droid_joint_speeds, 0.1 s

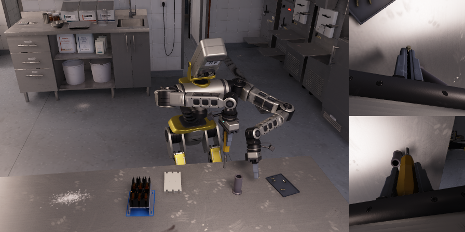R joints 116 13 -98 72 -66 96 148, 480 -33 1029, 0 0 -100, -100 -2 0, 30. L joints 73 41 -86 109 -133 72 124, 515 128 816, 52 -8 -85, 65 -61 46, 3. Torso joints 324. Base. Camera 1615 -610 1864, -84 24 -49, 28 96 0

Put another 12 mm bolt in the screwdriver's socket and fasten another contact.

[0.00, -0.01, 0.00, -0.01, 0.00, 0.01, 0.00, 1.00, -0.02, -0.35, -0.48, 0.54, -1.40, 0.27, -0.09, 1.00, -0.003, 0.000, 0.000, 0.00]
